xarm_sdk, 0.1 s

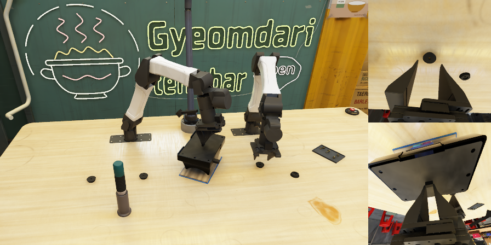R 312 6 129, 11 21 -97, -86 51 1, 17. L 334 249 42, 10 -3 -99, 19 98 0, 52. Camera 1266 -185 761, -86 10 -49, 12 99 1
right.set_servo_cartesian([312.0, 5.8, 129.2, 179.3, 13.8, -120.7])
right.set_gripper_position(194)
left.set_servo_cartesian([334.3, 249.3, 42.4, -179.7, 6.1, 169.0])
left.set_gripper_position(589)

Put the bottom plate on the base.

right.set_servo_cartesian([311.9, 5.9, 129.2, 180.0, 13.7, -120.4])
right.set_gripper_position(410)
left.set_servo_cartesian([334.5, 249.5, 42.6, -179.7, 6.1, 169.0])
